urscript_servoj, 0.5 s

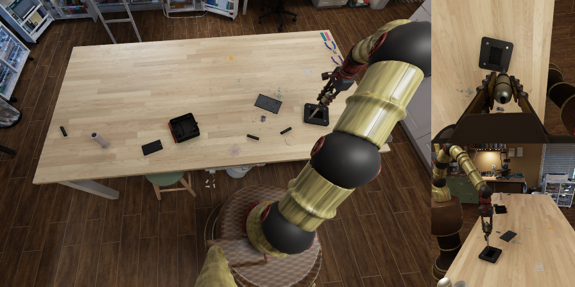R joints 37 38 16 78 0 49 56, 580 -408 191, -1 -1 -100, -100 4 1, 32. Torso joints 266. Base. Camera 40 180 975, 41 -4 -91, -9 -100 0
servoj([0.6372, 0.6564, 0.2764, 1.3560, -0.0076, 0.8484, 0.9859])
rq_move(194)
set_torso([0.266])
set_base([0.000, 0.000, 0.0000])

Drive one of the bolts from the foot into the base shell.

servoj([0.6434, 0.6628, 0.2731, 1.3413, -0.0012, 0.8584, 0.6502])
rq_move(255)
set_base([0.000, 0.000, -0.0001])
